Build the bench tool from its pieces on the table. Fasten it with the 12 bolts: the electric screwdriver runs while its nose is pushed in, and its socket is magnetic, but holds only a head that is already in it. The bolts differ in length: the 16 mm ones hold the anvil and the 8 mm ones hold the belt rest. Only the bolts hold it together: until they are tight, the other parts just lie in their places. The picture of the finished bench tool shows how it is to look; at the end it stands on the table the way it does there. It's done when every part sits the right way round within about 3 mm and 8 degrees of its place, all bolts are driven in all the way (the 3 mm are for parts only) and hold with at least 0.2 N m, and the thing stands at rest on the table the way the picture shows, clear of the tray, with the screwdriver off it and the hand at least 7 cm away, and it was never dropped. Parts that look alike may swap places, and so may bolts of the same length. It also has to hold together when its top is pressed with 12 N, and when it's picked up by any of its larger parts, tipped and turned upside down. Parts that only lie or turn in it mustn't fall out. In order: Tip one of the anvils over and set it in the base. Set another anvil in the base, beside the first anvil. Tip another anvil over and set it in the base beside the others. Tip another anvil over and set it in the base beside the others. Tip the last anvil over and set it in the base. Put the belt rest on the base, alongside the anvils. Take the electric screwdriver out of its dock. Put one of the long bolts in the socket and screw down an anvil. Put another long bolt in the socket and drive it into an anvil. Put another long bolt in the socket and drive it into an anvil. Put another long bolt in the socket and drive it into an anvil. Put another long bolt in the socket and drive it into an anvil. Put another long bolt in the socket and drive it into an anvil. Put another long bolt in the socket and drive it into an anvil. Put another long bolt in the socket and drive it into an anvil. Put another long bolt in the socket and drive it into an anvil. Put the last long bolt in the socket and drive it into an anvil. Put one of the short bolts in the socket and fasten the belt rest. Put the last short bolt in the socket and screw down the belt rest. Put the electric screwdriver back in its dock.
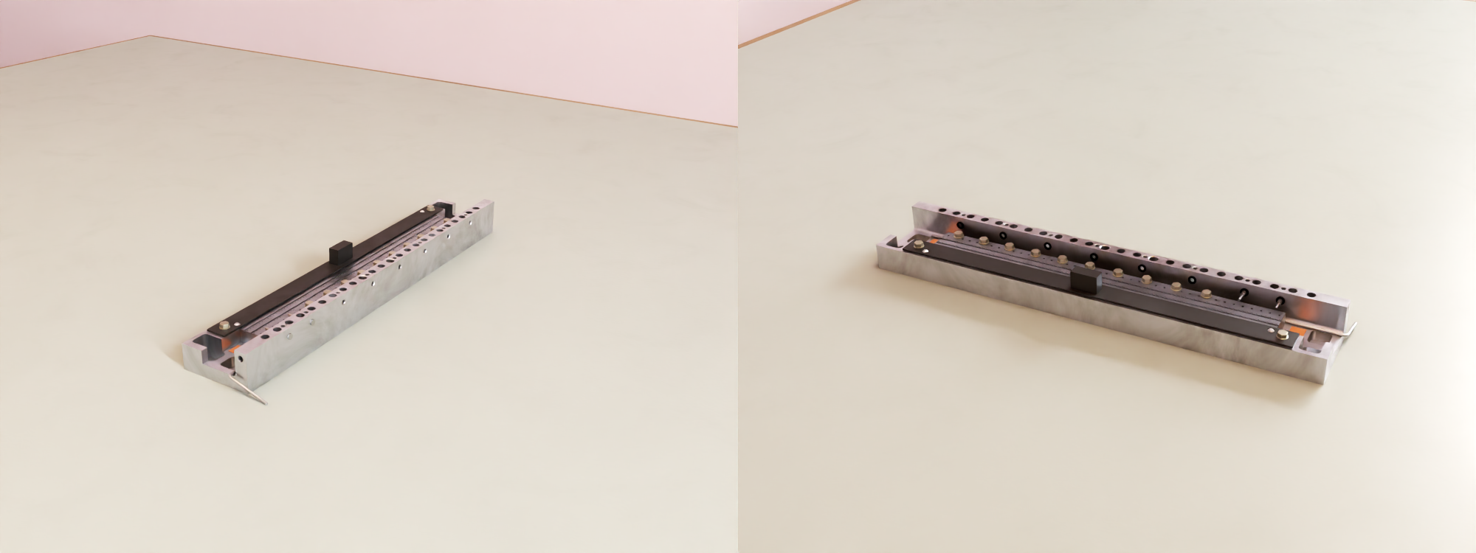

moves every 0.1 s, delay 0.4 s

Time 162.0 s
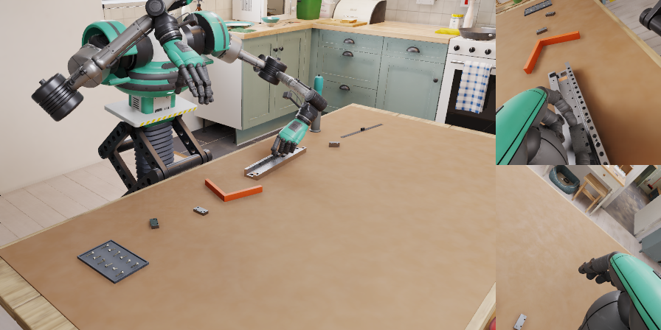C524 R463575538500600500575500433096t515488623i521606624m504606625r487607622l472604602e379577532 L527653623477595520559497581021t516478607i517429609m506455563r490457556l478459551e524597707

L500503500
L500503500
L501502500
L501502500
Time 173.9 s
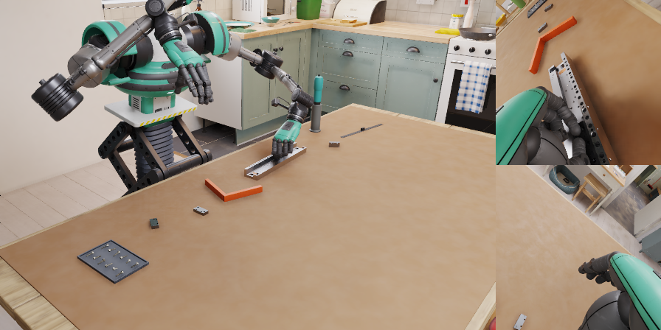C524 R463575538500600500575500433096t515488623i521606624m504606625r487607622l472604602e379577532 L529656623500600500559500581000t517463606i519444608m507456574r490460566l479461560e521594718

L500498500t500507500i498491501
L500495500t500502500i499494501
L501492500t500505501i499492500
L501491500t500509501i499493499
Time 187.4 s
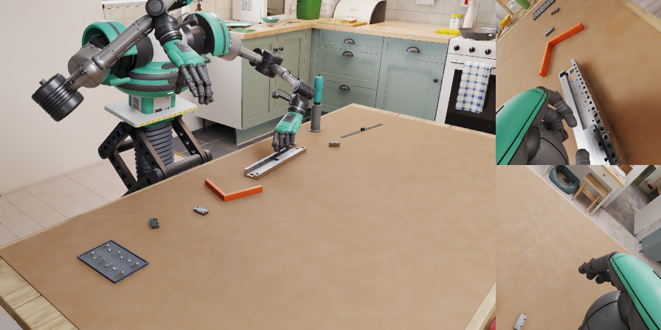C524 R463575538500600500575500433096t515488623i521606624m504606625r487607622l472604602e379577532 L532646623500600500552500585018t517476607i517430608m507456574r490460566l479461560e521591721

L518488503500483500500t499502500
L519488502500483500500
L520488503500483500500t499502500i499499500
L519488504499482500500
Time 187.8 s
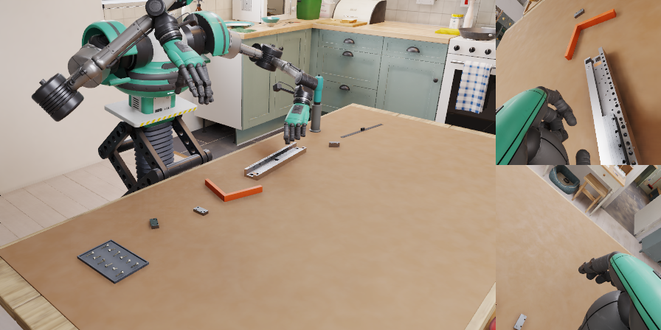C524 R463575538500600500575500433096t515488623i521606624m504606625r487607622l472604602e379577532 L539641625500600500532500595020t517478607i517428608m507456574r490460566l479461560e521586725

L519488504500482500500i500498500
L519489503500483500500
L520489502500483500500t500502500i500498500
L520490503500483499500
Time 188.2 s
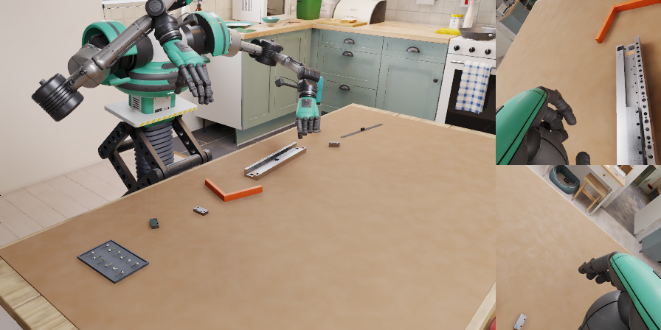C524 R463575538500600500575500433096t515488623i521606624m504606625r487607622l472604602e379577532 L548636626500600500506500600023t516480607i516427608m507456574r490460566l479461560e520582728

L520489503500483499500i500498500
L519488503500483500500
L519489503500483500500t500501500
L518490503500484500500
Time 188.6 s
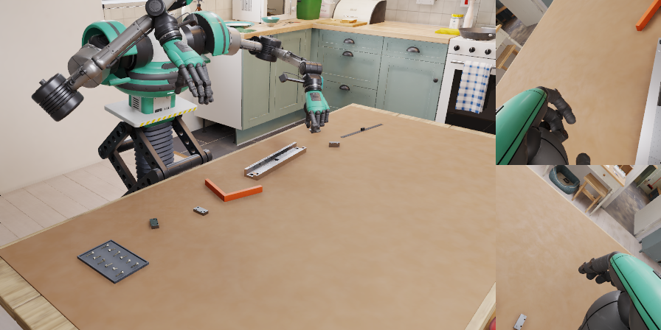C524 R463575538500600500575500433096t515488623i521606624m504606625r487607622l472604602e379577532 L556631627499600500480500598026t516481607i516425608m507456574r490460566l479461560e520579728

L515491503500486500500t500501500i500499500
L510493503501490499500
L506496502500494499500
L502498501500497500500
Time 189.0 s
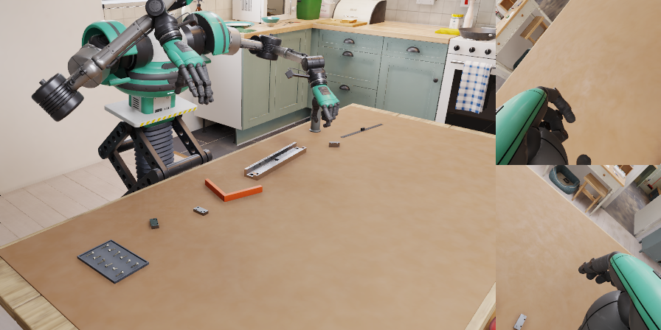C524 R463575538500600500575500433096t515488623i521606624m504606625r487607622l472604602e379577532 L565626629499600499453500588028t516483607i517423608m507456574r490460566l479461560e521579728

hold
hold
hold
hold
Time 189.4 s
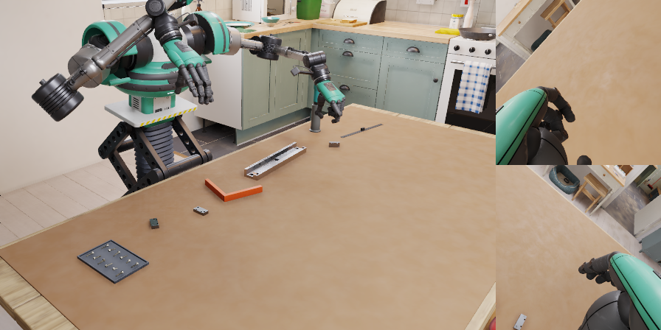C524 R463575538500600500575500433096t515488623i521606624m504606625r487607622l472604602e379577532 L569624630500600499444501583028t516483607i516423608m507456574r490460566l479461560e521579727

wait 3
L500500500 B500502500
B500508500
B499517500
B499526500
L502501503 B499534500
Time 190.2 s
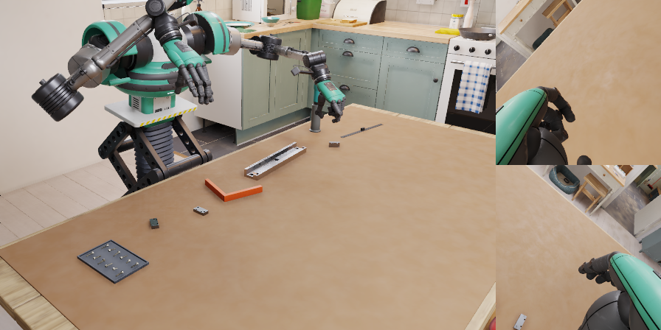C524 R463575538500600500575500433096t515488623i521606624m504606625r487607622l472604602e379577532 L569624630500600500444500583029t516483607i516423608m507456574r490460566l479461560e521579728

B498541500
B498547499
B498551499
B498555500
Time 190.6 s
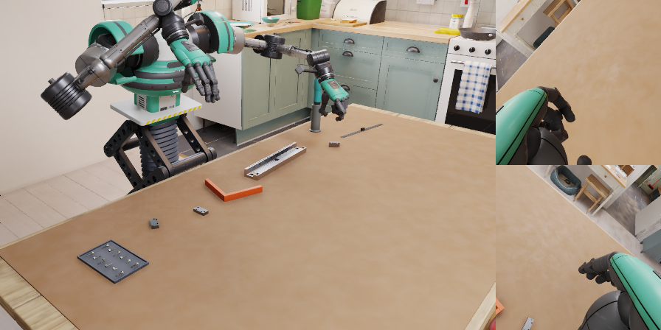C524 R470575546500600500575500433096t515488623i521606624m504606625r487607622l472604602e386577540 L575624638500600500444500583029t516483607i516423608m507456574r490460566l479461560e528579736

B497557500
B497557499
B498556499
B498554500
